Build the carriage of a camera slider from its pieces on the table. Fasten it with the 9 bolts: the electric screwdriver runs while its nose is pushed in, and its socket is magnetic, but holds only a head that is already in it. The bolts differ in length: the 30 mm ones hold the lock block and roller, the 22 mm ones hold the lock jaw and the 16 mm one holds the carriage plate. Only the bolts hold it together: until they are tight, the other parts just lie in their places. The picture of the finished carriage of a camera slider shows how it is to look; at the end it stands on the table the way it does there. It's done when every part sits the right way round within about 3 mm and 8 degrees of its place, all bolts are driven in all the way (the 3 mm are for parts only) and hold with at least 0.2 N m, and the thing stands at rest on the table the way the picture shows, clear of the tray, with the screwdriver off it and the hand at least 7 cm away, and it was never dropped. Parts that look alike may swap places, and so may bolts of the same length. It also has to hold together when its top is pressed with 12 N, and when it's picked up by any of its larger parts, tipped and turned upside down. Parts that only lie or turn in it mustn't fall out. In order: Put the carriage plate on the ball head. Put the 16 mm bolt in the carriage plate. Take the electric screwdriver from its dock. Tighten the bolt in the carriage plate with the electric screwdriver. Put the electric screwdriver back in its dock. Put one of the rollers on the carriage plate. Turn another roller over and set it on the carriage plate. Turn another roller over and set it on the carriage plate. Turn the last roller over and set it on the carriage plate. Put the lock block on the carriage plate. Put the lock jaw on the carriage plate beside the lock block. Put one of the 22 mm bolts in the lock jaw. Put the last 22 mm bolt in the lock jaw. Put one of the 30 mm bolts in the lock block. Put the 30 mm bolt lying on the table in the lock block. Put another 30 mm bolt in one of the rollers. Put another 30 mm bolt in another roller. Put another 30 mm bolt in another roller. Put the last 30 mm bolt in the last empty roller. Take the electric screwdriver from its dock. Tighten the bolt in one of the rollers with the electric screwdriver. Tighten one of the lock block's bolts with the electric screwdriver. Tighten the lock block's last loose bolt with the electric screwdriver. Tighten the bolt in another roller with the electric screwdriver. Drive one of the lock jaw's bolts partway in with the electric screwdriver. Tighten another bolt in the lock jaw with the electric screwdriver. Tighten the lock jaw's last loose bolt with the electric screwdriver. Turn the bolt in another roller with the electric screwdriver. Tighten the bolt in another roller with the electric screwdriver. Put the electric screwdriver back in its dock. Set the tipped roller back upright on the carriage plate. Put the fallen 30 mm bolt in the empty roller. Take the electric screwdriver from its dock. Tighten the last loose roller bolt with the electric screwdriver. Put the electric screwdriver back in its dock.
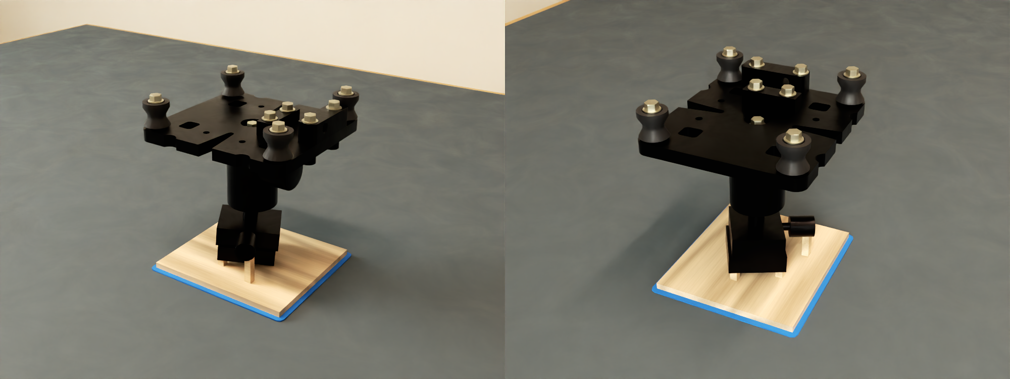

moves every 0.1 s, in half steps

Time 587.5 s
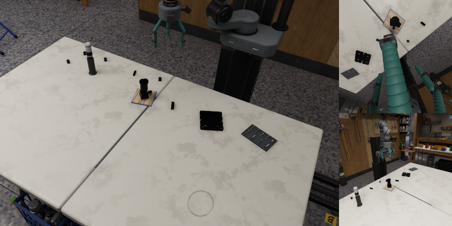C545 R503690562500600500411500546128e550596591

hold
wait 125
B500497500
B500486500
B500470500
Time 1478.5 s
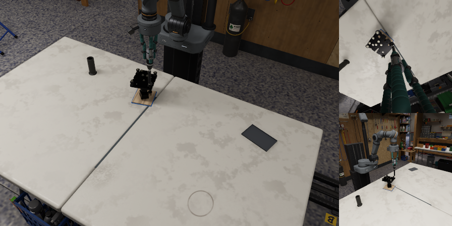C545 R482695539500600500595500470033e505630592

R500480500
R499474502
R499468502
R502468501
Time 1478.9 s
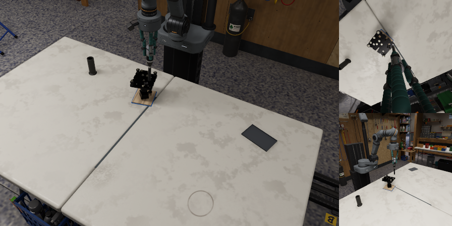C545 R482690539500600500595500470033e504630591

R500470500
R498478499
hold
R500498500
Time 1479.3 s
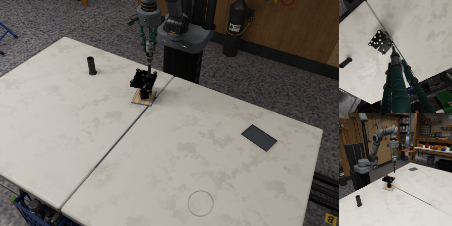C545 R481685539500600500595500470033e502630590

hold
hold
hold
hold
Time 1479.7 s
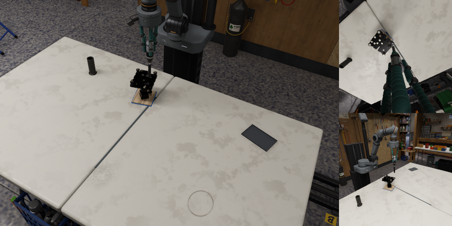C545 R482685539500600500595500470033e502630590

hold
hold
hold
hold
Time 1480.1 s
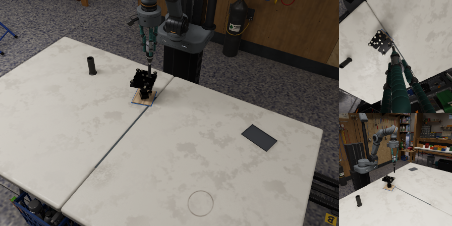C545 R482685539500600500595500470033e502630590

hold
hold
hold
hold
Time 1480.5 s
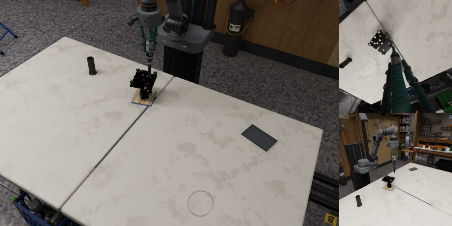C545 R482685539500600500595500470033e502630590

hold
hold
hold
hold
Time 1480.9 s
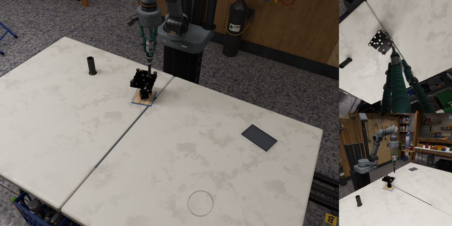C545 R482685539500600500595500470033e502630590

hold
hold
hold
hold
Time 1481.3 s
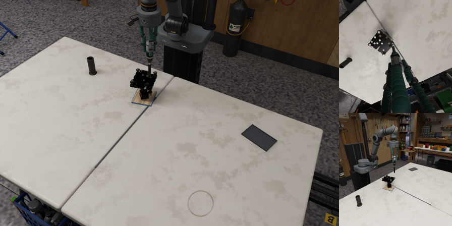C545 R482685539500600500595500470033e502630590

hold
hold
hold
hold
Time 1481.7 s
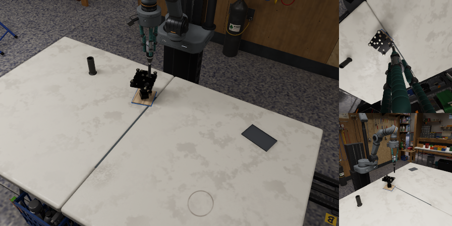C545 R482685539500600500595500470033e502630590

hold
hold
hold
hold
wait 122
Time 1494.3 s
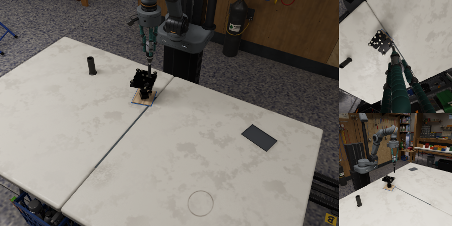C545 R482685539500600500595500470033e502630590

R492500502
R476502504
R456504510
R438506516
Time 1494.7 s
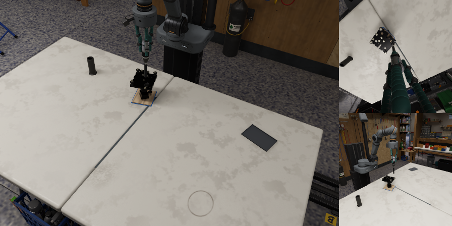C545 R475686540500600500595500470033e500630590

R430508517
R429508515
R439510511
R457514508
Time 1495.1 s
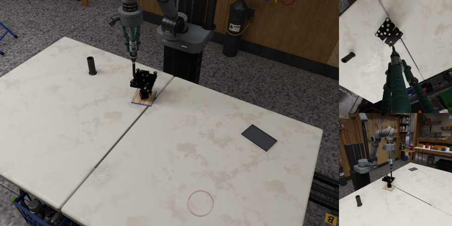C545 R461689543501600500595499470033e491632590

R475518506
R491522504
R500520500
R503514499
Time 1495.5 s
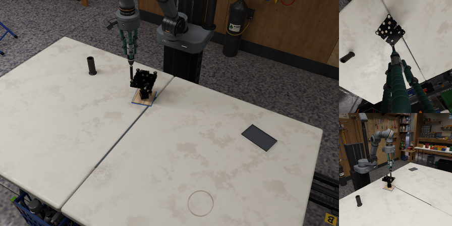C545 R459693544501600500595499470033e490632591

R502506501
hold
hold
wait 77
R501500503
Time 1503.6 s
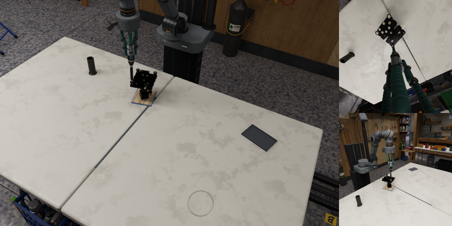C545 R459694544500600500595500470033e491632591

hold
R502502501
R500504500
R500508500
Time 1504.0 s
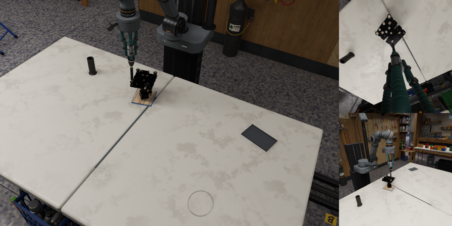C545 R459695544500600500595500470033e491631591

R500508500
R500508500
R502510501
hold
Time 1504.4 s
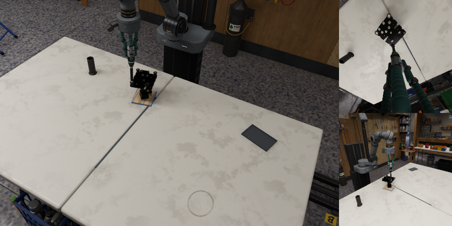C545 R459696544500600499595500470033e492631591

hold
hold
hold
hold
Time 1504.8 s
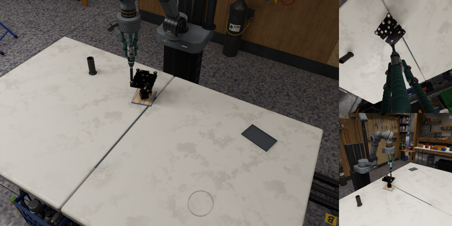C545 R459696544500600499595500470033e492631592

hold
hold
hold
hold
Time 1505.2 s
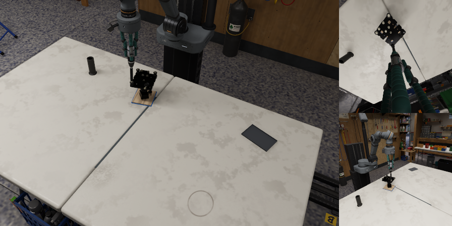C545 R459696544500600499595500470033e492631592

hold
hold
hold
hold
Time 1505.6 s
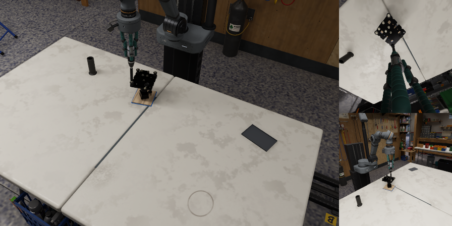C545 R459696544500600499595500470033e492631592

hold
hold
hold
hold
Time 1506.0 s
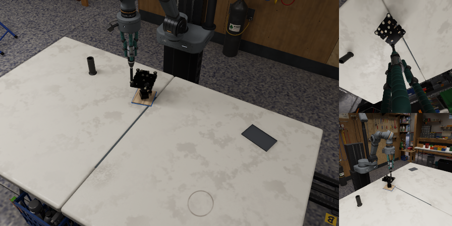C545 R459696544500600499595500470033e492631592

hold
hold
hold
hold
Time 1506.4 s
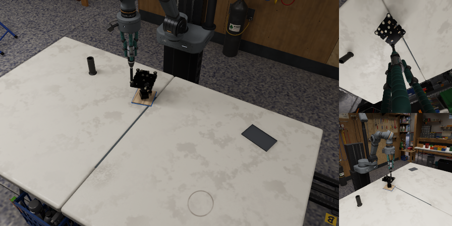C545 R459696544500600499595500470033e492631592

hold
hold
hold
hold
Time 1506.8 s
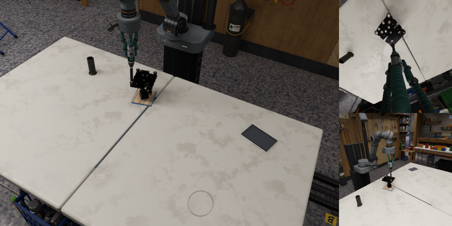C545 R459696544500600499595500470033e492631592

hold
hold
hold
hold
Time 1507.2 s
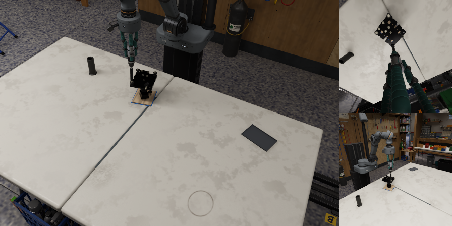C545 R459696544500600499595500470033e492631592

hold
hold
hold
hold
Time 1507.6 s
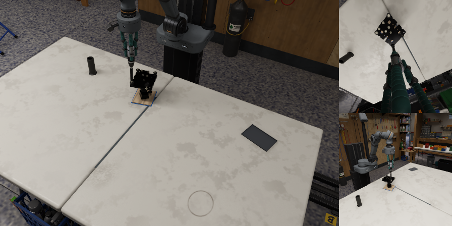C545 R459696544500600499595500470033e492631592

hold
hold
hold
hold
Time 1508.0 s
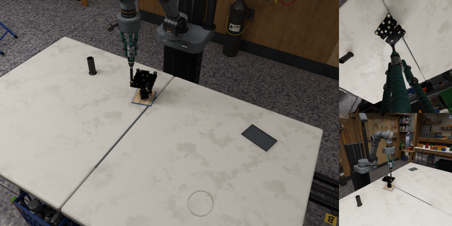C545 R459696544500600499595500470033e492631592

hold
hold
hold
hold
